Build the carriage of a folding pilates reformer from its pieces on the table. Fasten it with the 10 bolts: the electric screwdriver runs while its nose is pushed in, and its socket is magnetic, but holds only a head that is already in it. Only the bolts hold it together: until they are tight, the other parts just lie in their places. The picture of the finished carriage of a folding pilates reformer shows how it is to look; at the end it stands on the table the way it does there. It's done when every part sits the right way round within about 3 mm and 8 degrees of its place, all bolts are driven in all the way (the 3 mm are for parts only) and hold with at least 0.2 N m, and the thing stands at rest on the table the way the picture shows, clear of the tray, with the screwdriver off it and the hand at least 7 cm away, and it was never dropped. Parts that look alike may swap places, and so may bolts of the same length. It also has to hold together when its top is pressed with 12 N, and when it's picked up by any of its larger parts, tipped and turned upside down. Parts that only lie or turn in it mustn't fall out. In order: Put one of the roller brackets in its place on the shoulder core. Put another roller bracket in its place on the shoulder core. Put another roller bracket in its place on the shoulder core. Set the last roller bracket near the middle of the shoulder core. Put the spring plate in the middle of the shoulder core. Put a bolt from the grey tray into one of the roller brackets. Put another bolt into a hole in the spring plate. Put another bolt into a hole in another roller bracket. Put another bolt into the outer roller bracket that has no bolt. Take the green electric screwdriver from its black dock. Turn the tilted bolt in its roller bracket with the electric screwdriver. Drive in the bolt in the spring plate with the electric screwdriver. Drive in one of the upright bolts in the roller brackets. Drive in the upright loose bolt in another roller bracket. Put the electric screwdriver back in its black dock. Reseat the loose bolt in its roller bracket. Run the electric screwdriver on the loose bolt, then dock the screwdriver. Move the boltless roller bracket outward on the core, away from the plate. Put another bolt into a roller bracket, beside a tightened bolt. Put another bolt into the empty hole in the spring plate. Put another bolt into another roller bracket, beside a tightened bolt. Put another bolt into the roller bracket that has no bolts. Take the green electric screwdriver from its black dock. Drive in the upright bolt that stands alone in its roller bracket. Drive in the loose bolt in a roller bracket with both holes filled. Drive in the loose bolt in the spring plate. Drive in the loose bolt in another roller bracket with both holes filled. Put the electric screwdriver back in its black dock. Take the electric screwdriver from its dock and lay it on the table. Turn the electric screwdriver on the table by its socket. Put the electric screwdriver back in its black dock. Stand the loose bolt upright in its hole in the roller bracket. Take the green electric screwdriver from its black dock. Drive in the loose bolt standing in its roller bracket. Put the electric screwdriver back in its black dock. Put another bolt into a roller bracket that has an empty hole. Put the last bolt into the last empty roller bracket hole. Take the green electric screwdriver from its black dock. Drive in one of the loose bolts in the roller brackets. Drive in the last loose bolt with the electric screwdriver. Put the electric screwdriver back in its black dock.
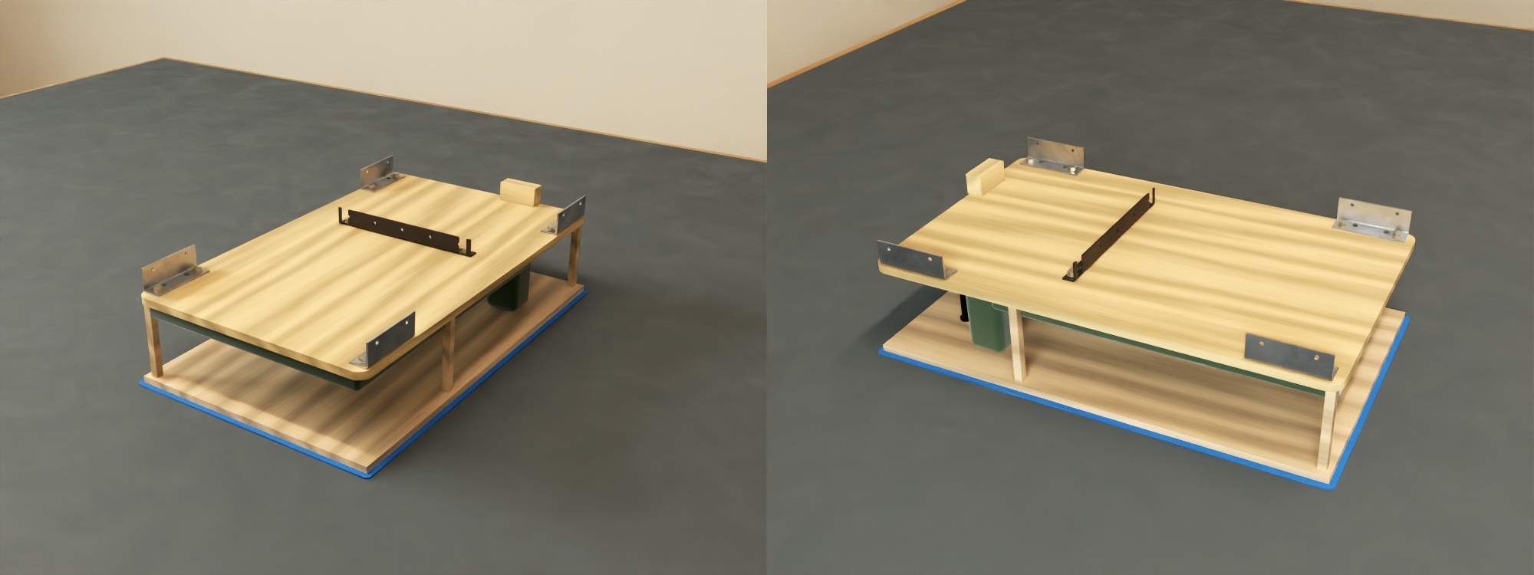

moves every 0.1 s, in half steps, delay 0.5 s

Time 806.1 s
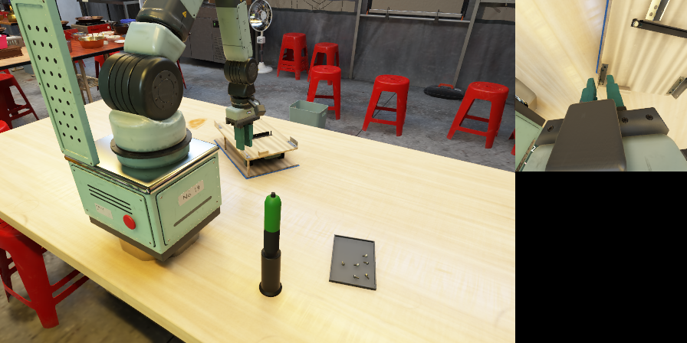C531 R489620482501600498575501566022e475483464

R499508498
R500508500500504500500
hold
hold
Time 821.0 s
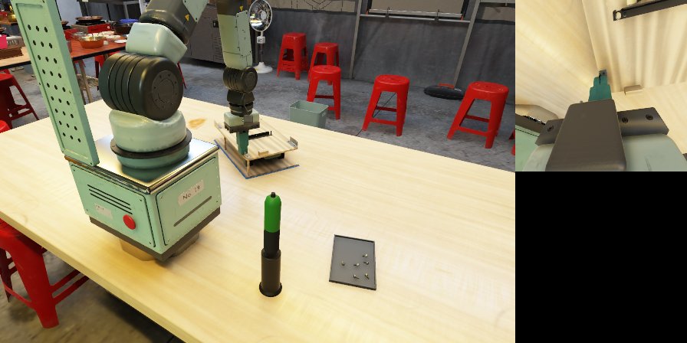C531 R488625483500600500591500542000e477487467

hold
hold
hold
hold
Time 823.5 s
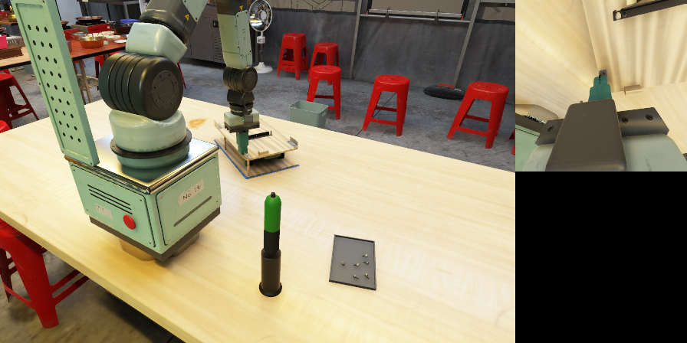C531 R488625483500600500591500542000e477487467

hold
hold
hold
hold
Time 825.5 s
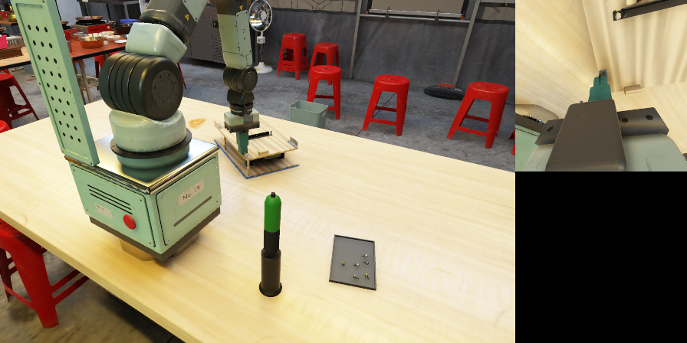C531 R488625483500600500591500542000e477487467

hold
hold
hold
hold
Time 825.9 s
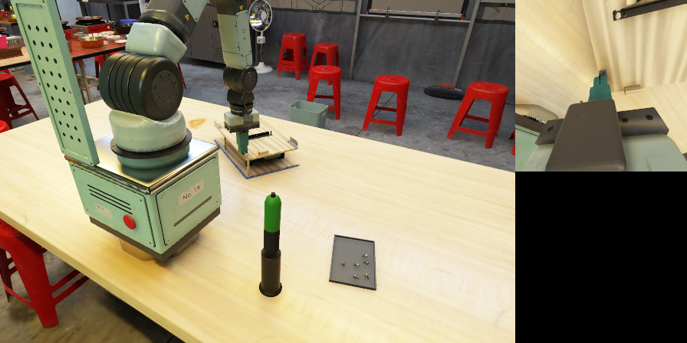C531 R488625483500600500591500542000e477487467

hold
hold
hold
hold
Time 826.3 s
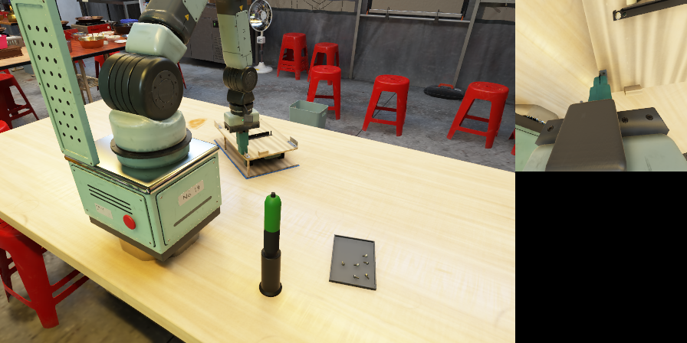C531 R488625483500600500591500542000e477487467

hold
hold
hold
hold
hold
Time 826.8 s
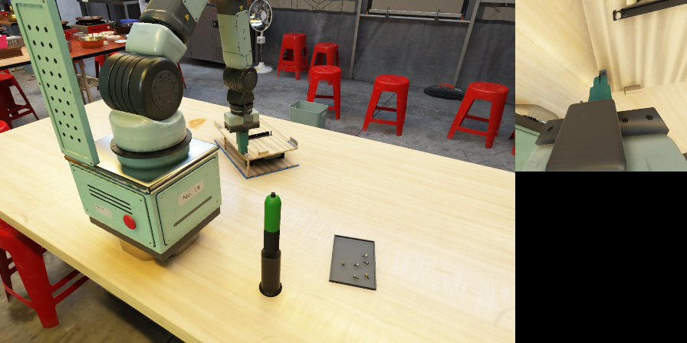C531 R488625483500600500591500542000e477487467

hold
hold
hold
hold
hold
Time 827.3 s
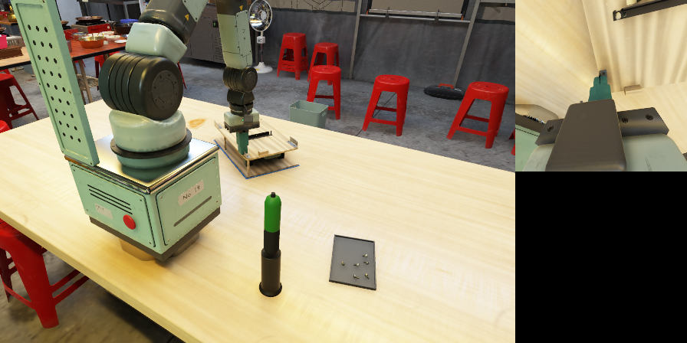C531 R488625483500600500591500542000e477487467

hold
hold
hold
hold
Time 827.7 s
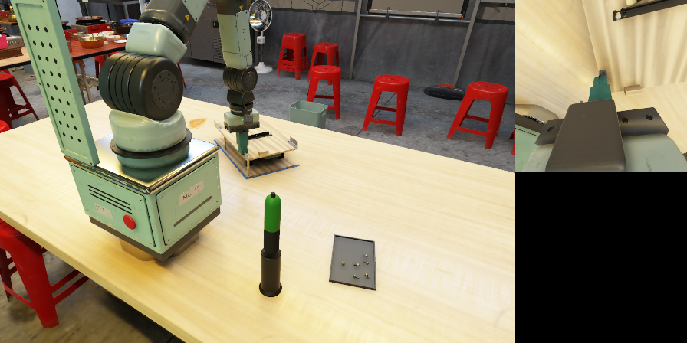C531 R488625483500600500591500542000e477487467

hold
hold
hold
hold
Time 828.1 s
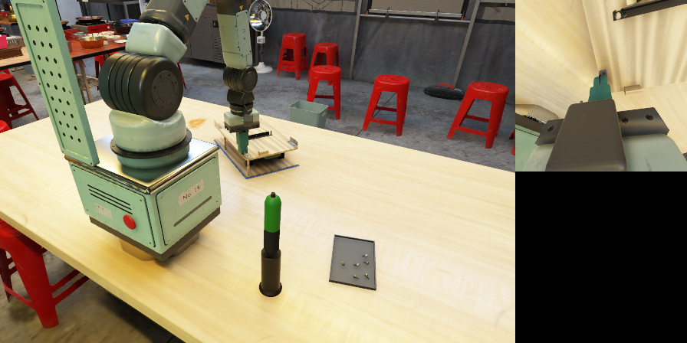C531 R488625483500600500591500542000e477487467

hold
hold
hold
hold
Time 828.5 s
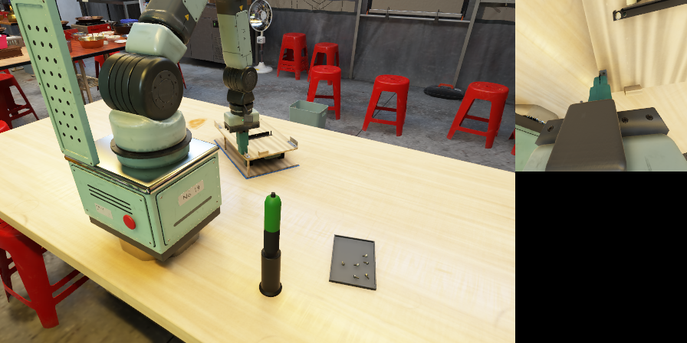C531 R488625483500600500591500542000e477487467

hold
hold
hold
hold
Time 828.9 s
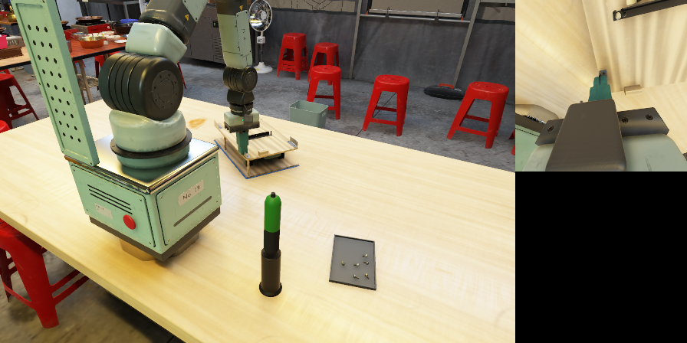C531 R488625483500600500591500542000e477487467

hold
hold
hold
hold
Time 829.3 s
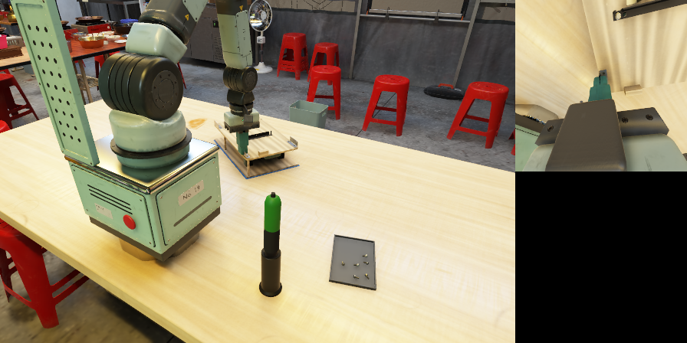C531 R488625483500600500591500542000e477487467

hold
R500502500
R498502501
R498502501
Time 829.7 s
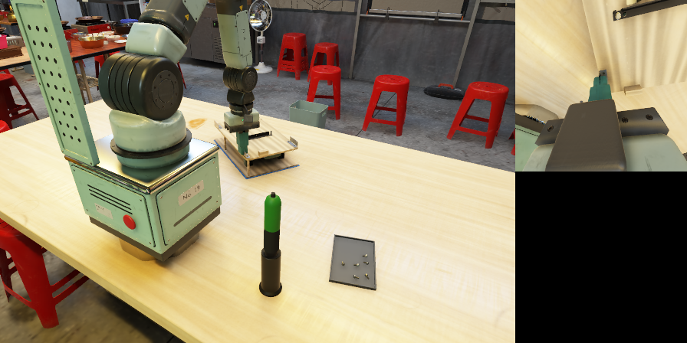C531 R488625483500600500591500542000e477487467

hold
hold
hold
hold
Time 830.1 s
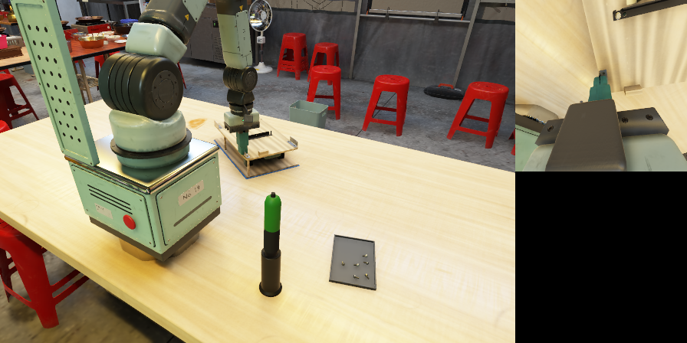C531 R488625483500600500591500542000e477487467

hold
hold
hold
hold
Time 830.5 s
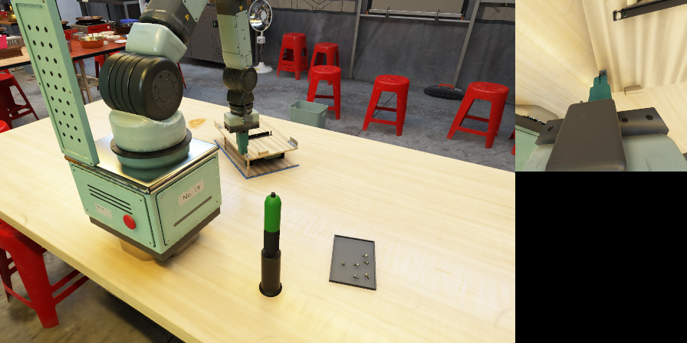C531 R488625483500600500591500542000e477487467

hold
hold
hold
R498502501500500500514
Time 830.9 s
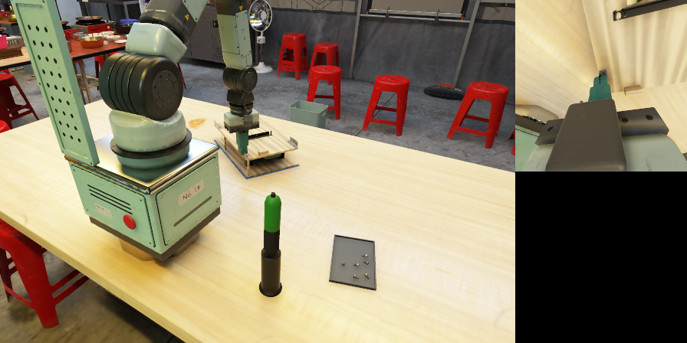C531 R488625483500600500591500542000e477487467

R498502501500500500507
hold
hold
R500500500501500502508
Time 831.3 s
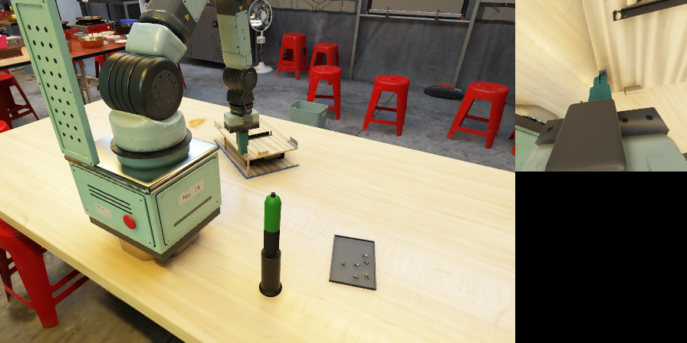C531 R488625483500600500591500542000e477487467

hold
hold
hold
R500498500500500500506
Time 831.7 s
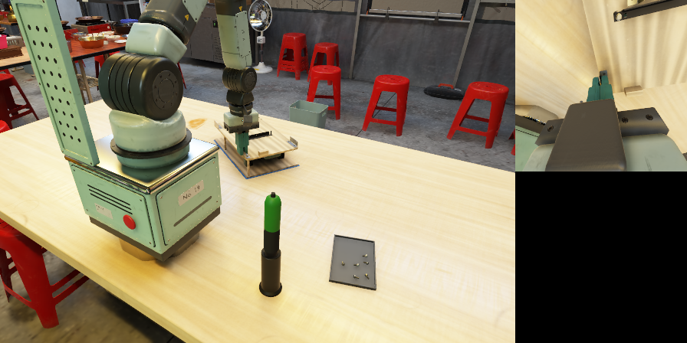C531 R488625483500600500591500542004e477487468

R502496499
R502492499
R502484499
R500476497499498498500
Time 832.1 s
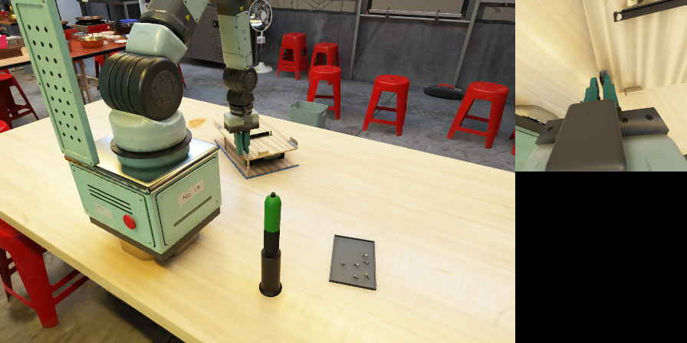C531 R488625483500600500591500542012e478487467

R503476497499488498500
R503484497500480500505
R506490498500470500500
R507498496497466500500
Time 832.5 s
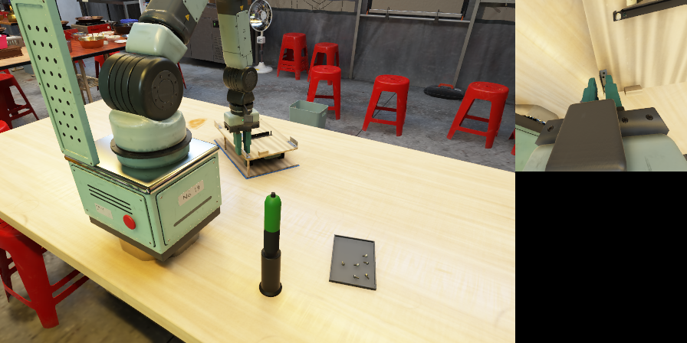C531 R488624483500600500591500542018e477486466

R507500496497462500500
R506500498499462498497
R507500496499462498500
R509500495499462498507
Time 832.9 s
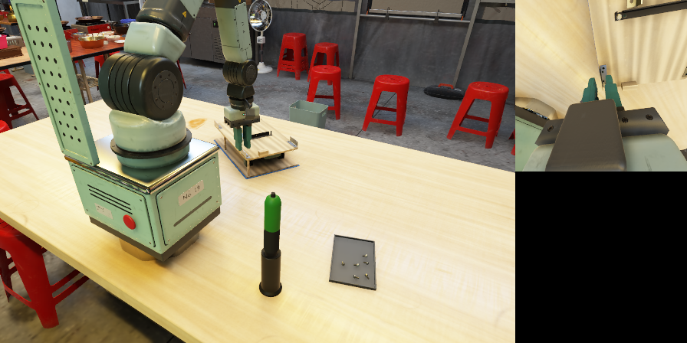C531 R489620482500600500586500550018e476483463

R509500495497462500500
R507498496497462500500
R507498496497462500500e502500499
R506500498499462498500
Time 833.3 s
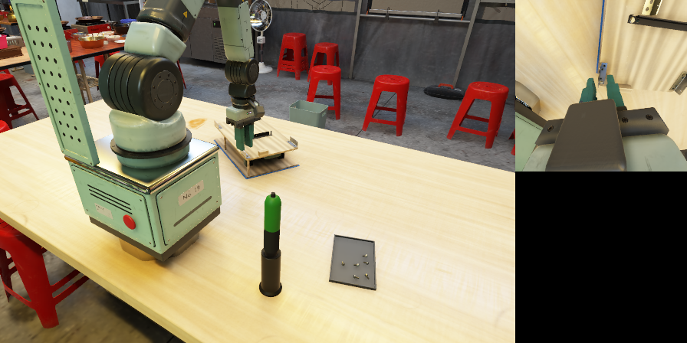C531 R490620482501600499569500572023e477483462

R506502498497462500500
R507502496498462501500
R507500496498462501500
R506500495497462500500
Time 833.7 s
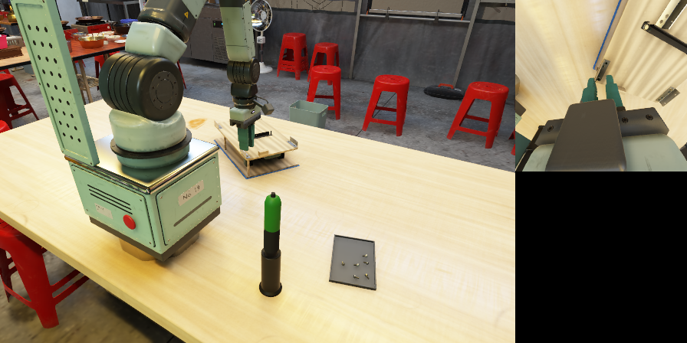C531 R492619481502600497547501588020e479483462

R505502496497464500500
R505504496497466500500
R504508499498476501500
R504514499500486500500
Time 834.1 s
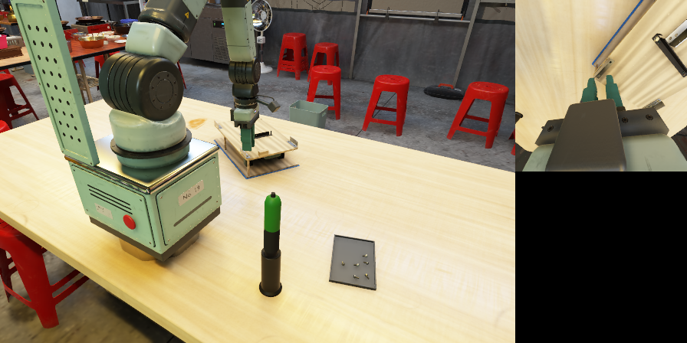C531 R493620480502600497521503598020e481483461

R503518500
R500518500
R500514500
R500510500
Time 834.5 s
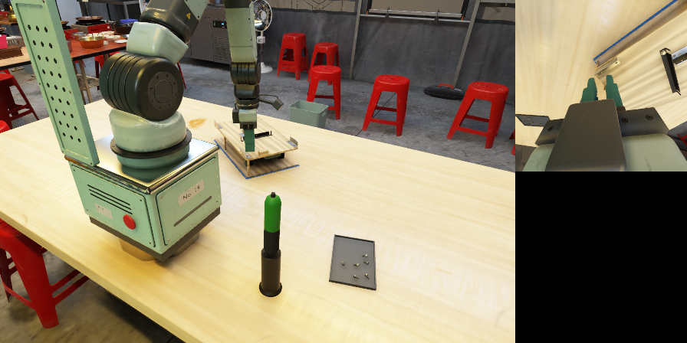C531 R494620479503600495495505600020e482484461

hold
hold
hold
hold
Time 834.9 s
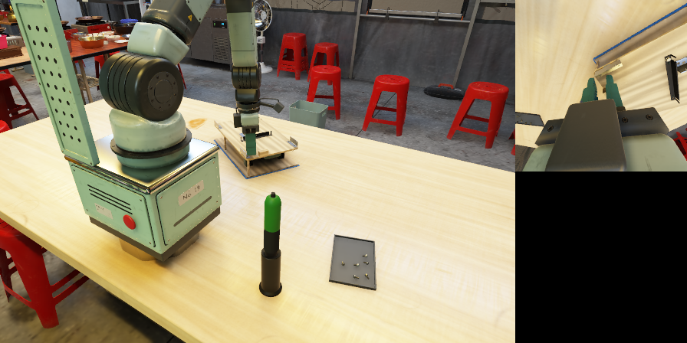C531 R495624479503600496491505600020e483486463

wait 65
R500500500500500500491
R497500500
hold
R499502498
hold
R500504500
R500504500
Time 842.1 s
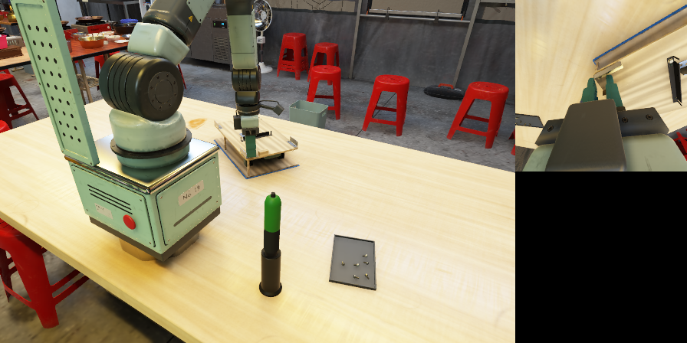C531 R495625479504600496492505600019e483487464

R498504501
hold
hold
R499500498500500500489
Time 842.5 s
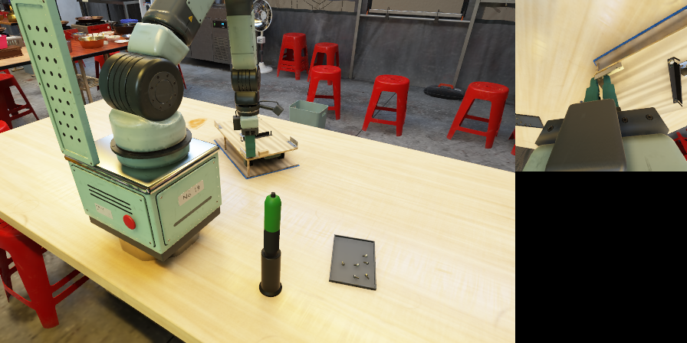C531 R494625479504600496492505600011e483487464

hold
hold
hold
hold
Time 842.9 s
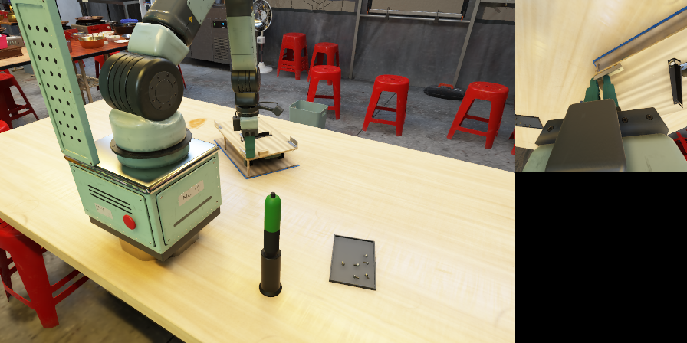C531 R494626479504600496492505600011e483488465

hold
hold
hold
hold
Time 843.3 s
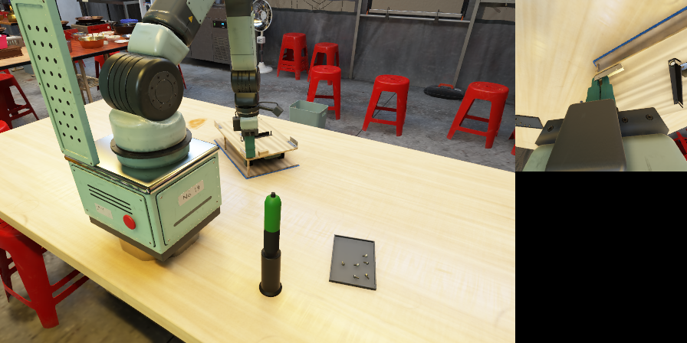C531 R494626479504600496492504600006e482488465

hold
hold
hold
hold
hold
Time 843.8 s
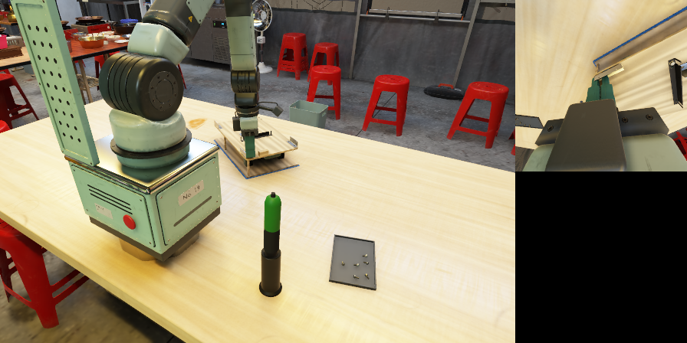C531 R494626479504600496492504600006e482488465

hold
hold
hold
hold
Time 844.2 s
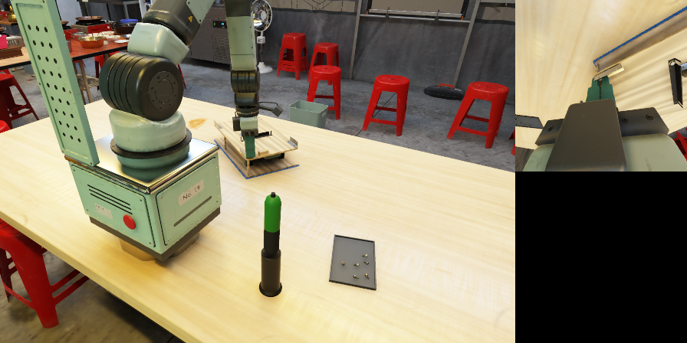C531 R494626479504600495491505600006e482488465

hold
hold
hold
hold
